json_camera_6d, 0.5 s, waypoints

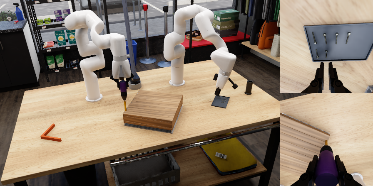R -98 -48 1477, 7 91 40, -100 9 -3, 36. L 538 -11 1771, -12 81 57, -48 45 -75, 10. Camera 946, -6 -87 -49
{"right": {"position": [-0.098, -0.048, 1.477], "rotation": [0.063, 0.397, -0.915, -0.996, 0.088, -0.031], "gripper": 0.036}, "left": {"position": [0.538, -0.011, 1.771], "rotation": [0.867, 0.368, -0.336, -0.482, 0.454, -0.749], "gripper": 0.010}}

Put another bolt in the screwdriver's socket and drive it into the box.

{"right": {"position": [-0.098, -0.043, 1.481], "rotation": [0.063, 0.397, -0.916, -0.996, 0.086, -0.032], "gripper": 0.000}, "left": {"position": [0.538, -0.011, 1.770], "rotation": [0.867, 0.367, -0.336, -0.482, 0.454, -0.749], "gripper": 0.010}}
